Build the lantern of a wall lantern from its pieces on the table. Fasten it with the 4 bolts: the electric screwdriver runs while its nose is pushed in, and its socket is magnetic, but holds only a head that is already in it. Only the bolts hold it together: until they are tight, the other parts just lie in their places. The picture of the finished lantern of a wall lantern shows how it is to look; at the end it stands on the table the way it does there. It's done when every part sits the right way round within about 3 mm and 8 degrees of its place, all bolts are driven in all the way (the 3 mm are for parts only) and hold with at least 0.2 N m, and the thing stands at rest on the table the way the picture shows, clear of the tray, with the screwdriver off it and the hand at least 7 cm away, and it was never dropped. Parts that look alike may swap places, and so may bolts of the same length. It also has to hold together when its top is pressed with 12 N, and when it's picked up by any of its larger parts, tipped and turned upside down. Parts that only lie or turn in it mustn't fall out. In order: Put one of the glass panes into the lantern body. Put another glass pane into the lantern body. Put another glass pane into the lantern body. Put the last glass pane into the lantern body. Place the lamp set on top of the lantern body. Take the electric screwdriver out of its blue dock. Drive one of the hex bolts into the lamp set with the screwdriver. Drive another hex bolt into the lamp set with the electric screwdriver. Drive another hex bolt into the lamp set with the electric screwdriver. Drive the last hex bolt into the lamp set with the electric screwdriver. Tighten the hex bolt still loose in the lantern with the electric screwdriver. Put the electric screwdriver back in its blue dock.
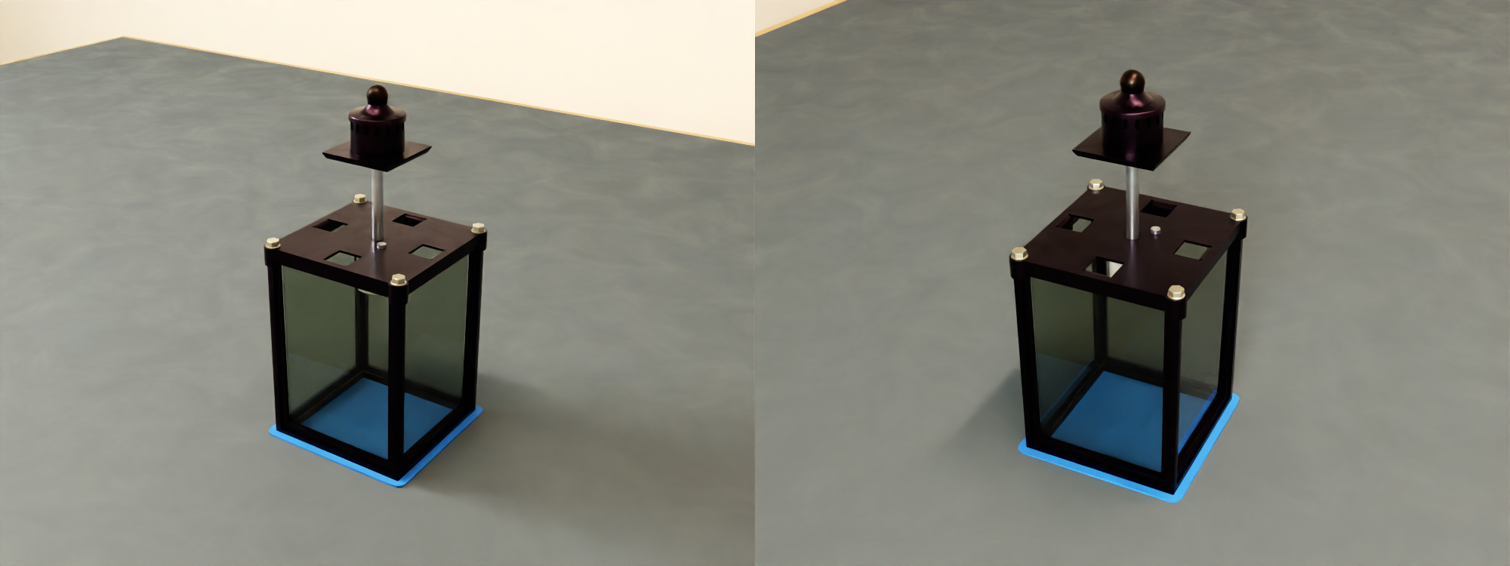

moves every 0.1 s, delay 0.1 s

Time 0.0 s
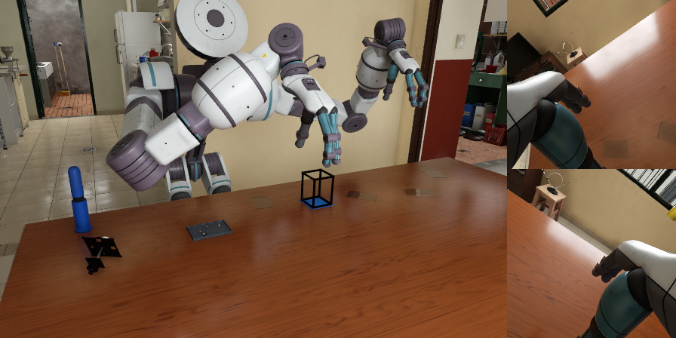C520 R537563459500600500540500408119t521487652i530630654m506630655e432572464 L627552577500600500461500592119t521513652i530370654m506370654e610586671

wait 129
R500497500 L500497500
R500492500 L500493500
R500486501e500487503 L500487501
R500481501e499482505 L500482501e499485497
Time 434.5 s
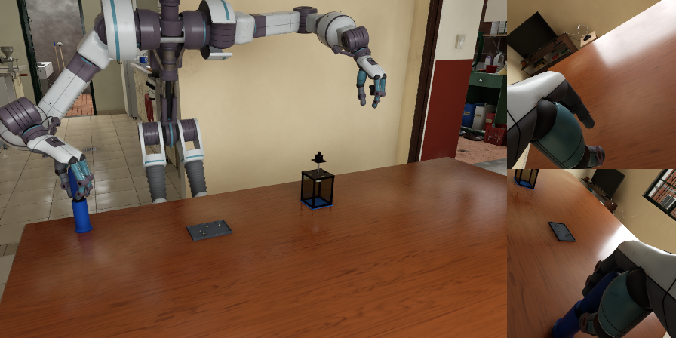C520 R378603491513599497589487456023t521534653i534578654m509577654e295586595 L609559605500600500445500583019t521469653i523415655m508446593e560482735

R500495501
R500490502
R500482503
R500471503499500499500e497496495
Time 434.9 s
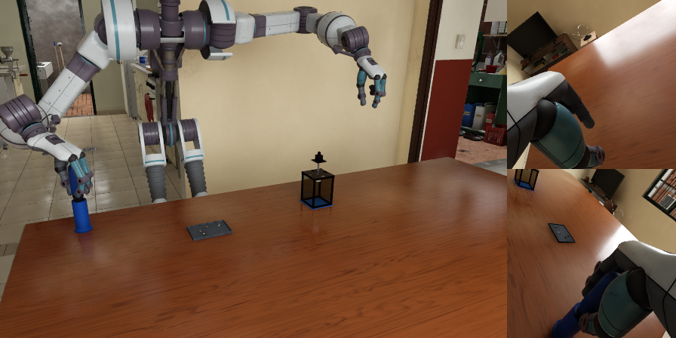C520 R378601492513599497589487456023t521534653i534577655m509576654e295586595 L609559605500600500445500583019t521469653i523415655m508446593e560482735

R500463502498500499500
R499459501
R499459501
R499460500
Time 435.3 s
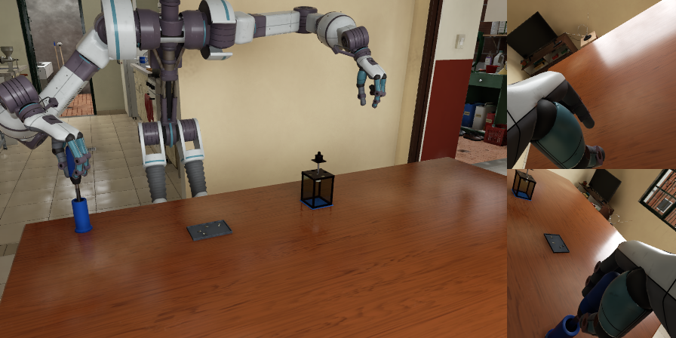C520 R378586492514599495589485456023t521534653i534577655m509576654e293583591 L609559605500600500445500583019t521469653i523415655m508446593e560482735

R499463500e496490483
R499472500
R500481501t503517495
R500491501500500500500
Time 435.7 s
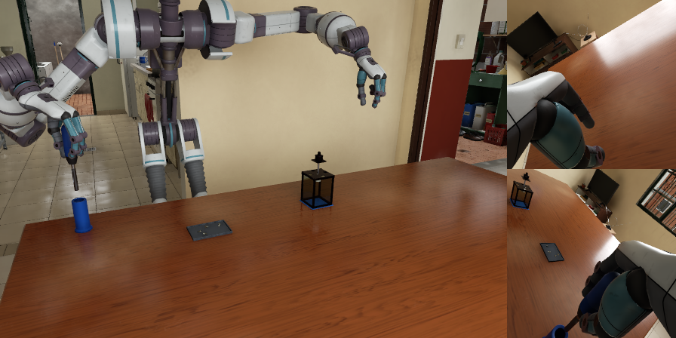C520 R378574492514599495589485456023t521534653i534577655m509576654e291579585 L609559605500600500445500583019t521469653i523415655m508446593e560482735

hold
Rt502517496
Rm499493497
hold
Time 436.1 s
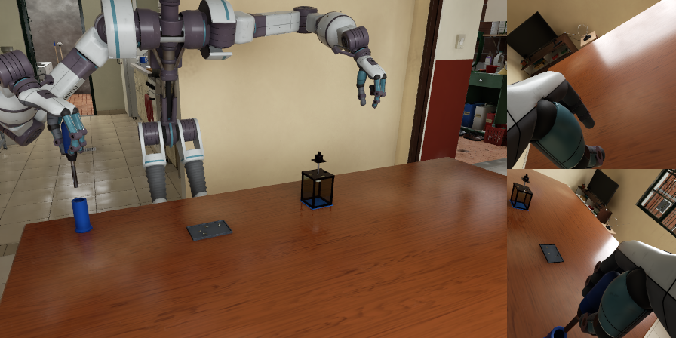C520 R378572493514599495589485456023t521534653i534577655m509576654e290578584 L609559605500600500445500583019t521469653i523415655m508446593e560482735

R500499500
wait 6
Rm500493498
hold
hold
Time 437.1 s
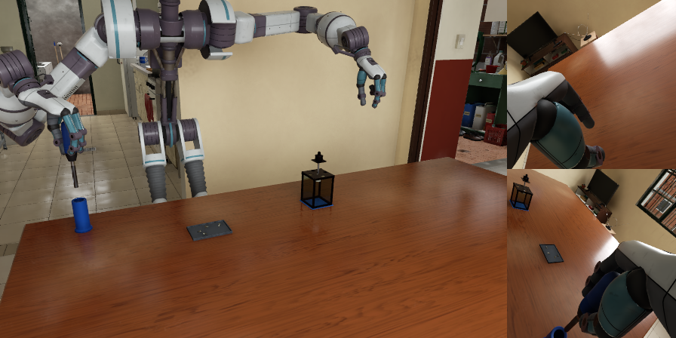C520 R378572492514599495589485456023t521534653i534578655m509576654e290578584 L609559605500600500445500583019t521469653i523415655m508446593e560482735

Ri498491497
hold
hold
hold
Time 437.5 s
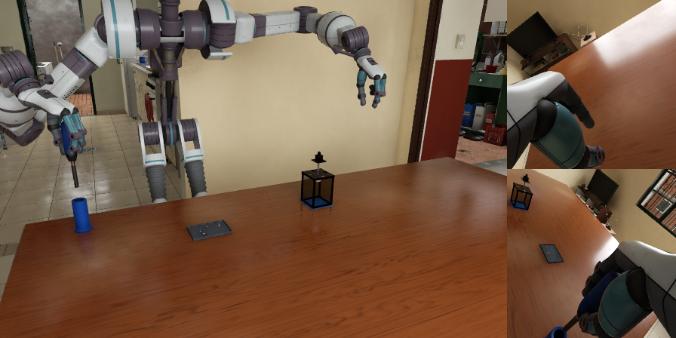C520 R378572492514599495589485456023t521534653i533577654m509576655e290578584 L609559605500600500445500583019t521469653i523415655m508446593e560482735

hold
Rm500494497
hold
hold
hold
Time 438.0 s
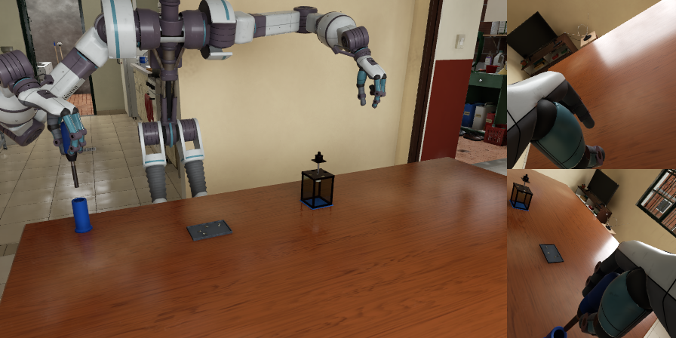C520 R378572492514599495589485456023t521534653i533577654m509576654e290578584 L609559605500600500445500583019t521469653i523415655m508446593e560482735

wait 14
Rt502518495m500494498
hold
hold
Rm499494498
hold
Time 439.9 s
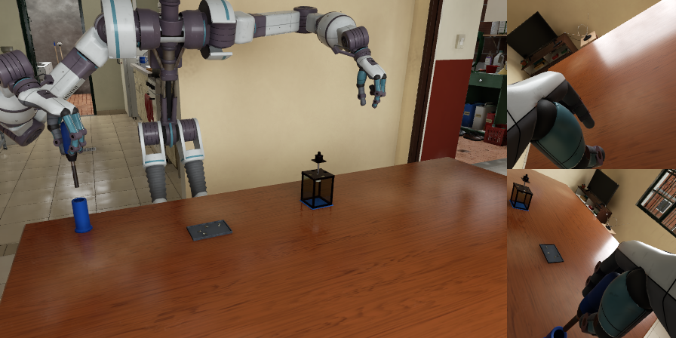C520 R378572492514599495589485456023t521534653i533577654m509577654e290578584 L609559605500600500445500583019t521469653i523415655m508446593e560482735

hold
hold
Rt503517496
hold
hold
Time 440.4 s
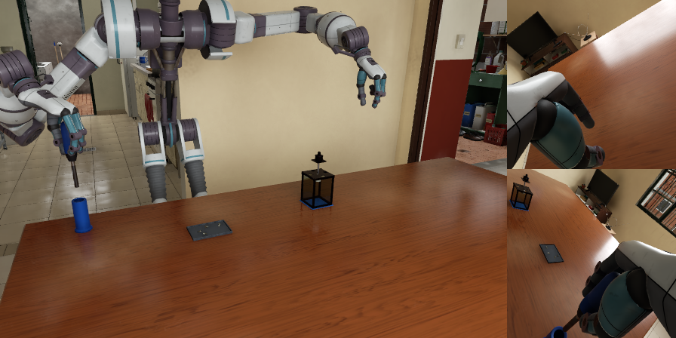C520 R378572492514599495589485456023t521534653i533578654m509577655e290578584 L609559605500600500445500583019t521469653i523415655m508446593e560482735

hold
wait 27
R503500499m500495498
R513502497
R525504495500499500500
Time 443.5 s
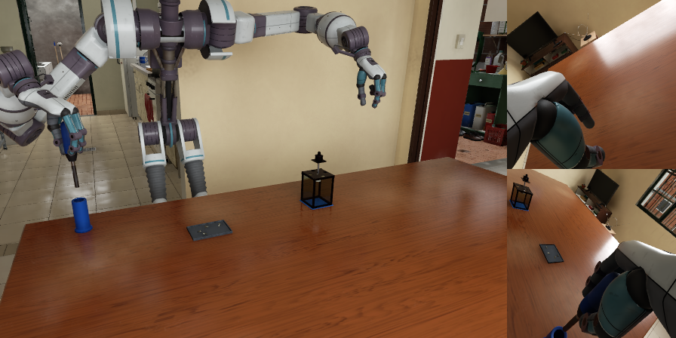C520 R378572492514599495589485456023t521534653i533578654m509576655e290578583 L609559605500600500445500583019t521469653i523415655m508446593e560482735

R537506493
R544509491500498500500e522509475
R549511490
R551512490499498499500t502518495i499490497
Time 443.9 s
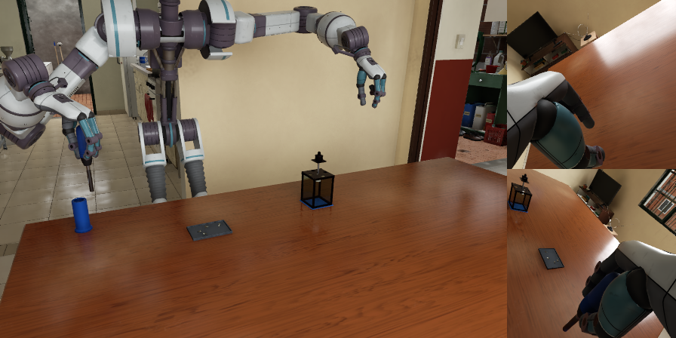C520 R391575490514599495589486457023t521534653i533578654m509577655e296579576 L609559605500600500445500583019t521469653i523415655m508446593e560482735

R553512489499498499500 L500499500499500500500
R554515489e539515477
R554516489500499499500
R553517489500498499500m500494498
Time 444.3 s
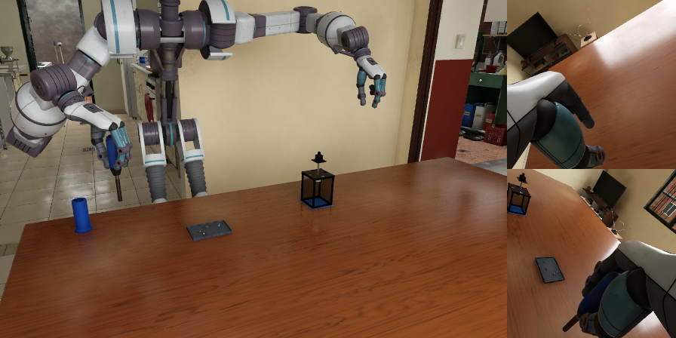C520 R409579486514599495590485459023t520534653i534577654m509577655e310584565 L609559605500600500445500583019t521469653i523415655m508446593e560482735

R553517489t503517496
R552518489499498500500e543512485
R552518490
R550517491499499499500
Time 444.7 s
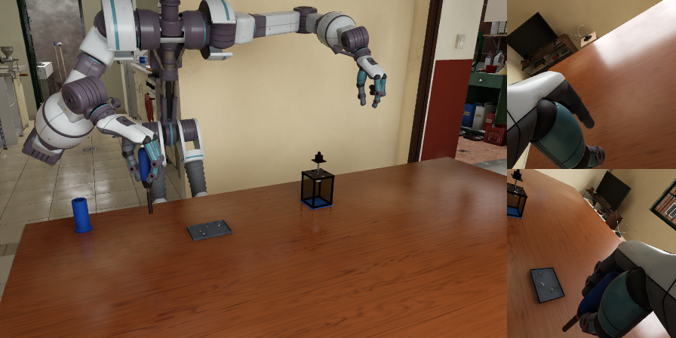C520 R433588481514599496591486462023t520534653i534577654m509577655e326589558 L609559605500600500445500583019t521469653i523415655m508446593e560482735

R543517492499499499500
R533516492
R522511493499499499500t504517496i498490497
R514507496
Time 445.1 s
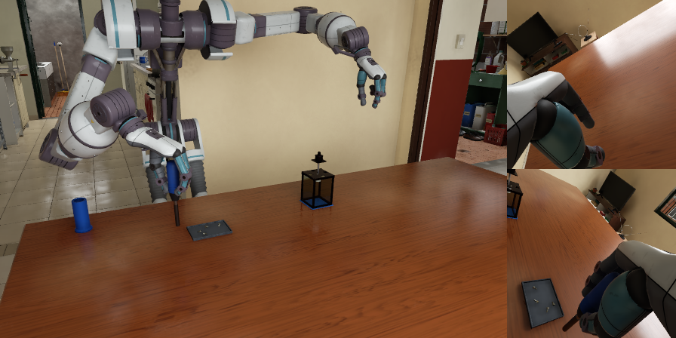C520 R449594478514599496592486463023t520534653i534577654m509577655e340591554 L609559605500600500445500583019t521469653i523415655m508446593e560482735

hold
R502501500t503518495
hold
hold
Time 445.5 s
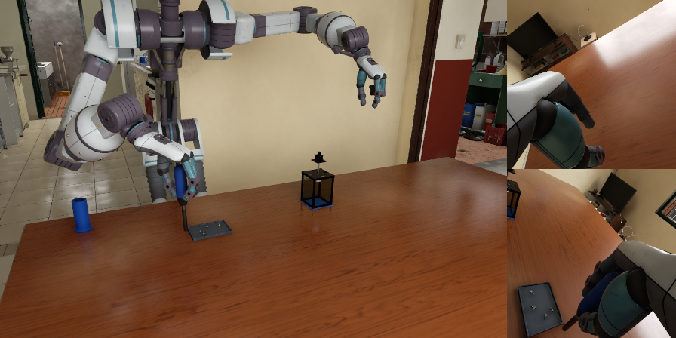C520 R454597477515599496592485464023t522534653i534578655m509577655e343592553 L609559605500600500445500583019t521469653i523415655m508446593e560482735

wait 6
Rt502517495
Rm500495498
hold
hold
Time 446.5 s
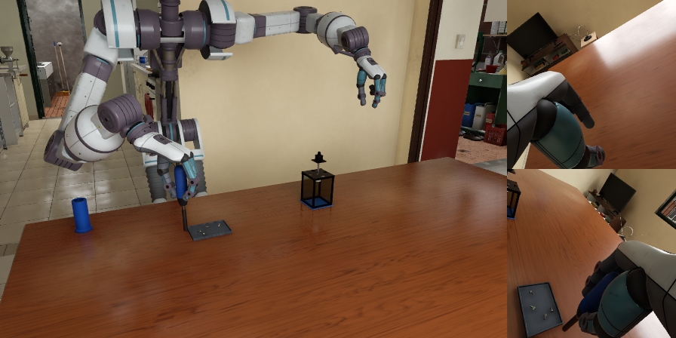C520 R454597477515599496592484464023t522534653i534578655m509577655e343592554 L609559605500600500445500583019t521469653i523415655m508446593e560482735

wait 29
R500500500
R500504500
R500508500500500501500
R501510500
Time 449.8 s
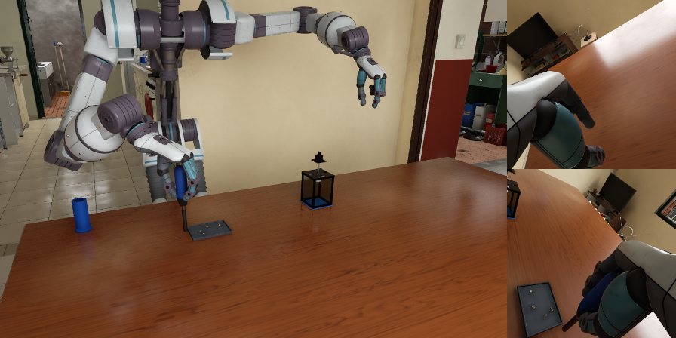C520 R454598477515599496592484464023t521534653i534578655m509577655e343592554 L609559605500600500445500583019t521469653i523415655m508446593e560482735

R502509500
R502508501
R501506501i498489496
R500503501
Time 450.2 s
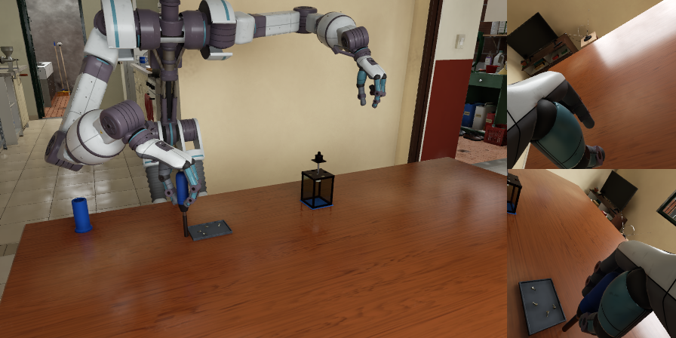C520 R455602477514599496592485464023t521534653i534578655m509577655e343593555 L609559605500600500445500583019t521469653i523415655m508446593e560482735

hold
Ri498490497
hold
hold
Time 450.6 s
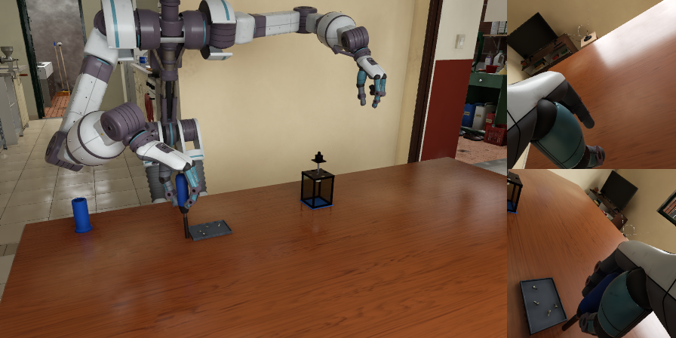C520 R455603477514599496592485464023t521534653i534577654m509577655e343593555 L609559605500600500445500583019t521469653i523415655m508446593e560482735

hold
R500501500
R500503500
R499504500
R499503500
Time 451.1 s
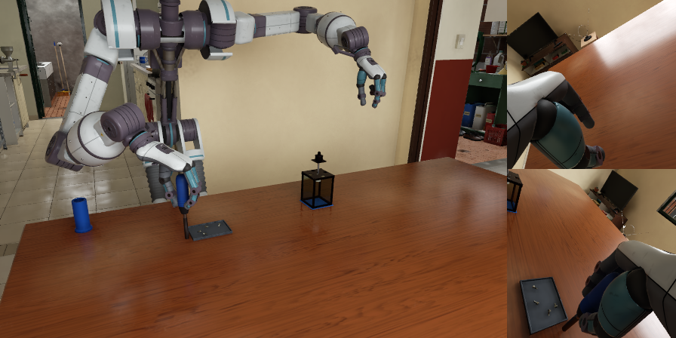C520 R455603477514599496592485464023t521534653i534577654m509577655e343593555 L609559605500600500445500583019t521469653i523415655m508446593e560482735

R499503500
R500504500
R500499500
hold
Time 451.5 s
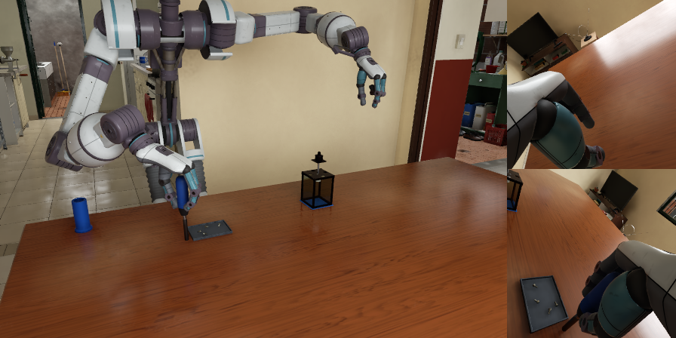C520 R454604477514599495592485464023t521534653i534578654m509577655e343594556 L609559605500600500445500583019t521469653i523415655m508446593e560482735

hold
hold
hold
hold
hold
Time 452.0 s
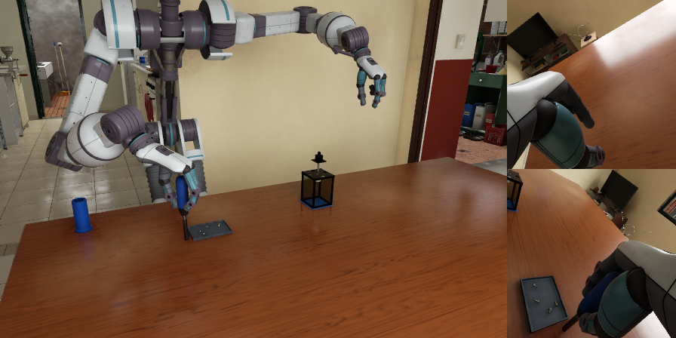C520 R454604477514599496592485464023t521534653i534578654m509577655e343594556 L609559605500600500445500583019t521469653i523415655m508446593e560482735

Rt502514497i498491497m500497499
Rt502510498i499494498m500498499
Rt502508499i499495499
Rt502506499i499496499m500499499
R500500500t501505499i499497499
R500502501
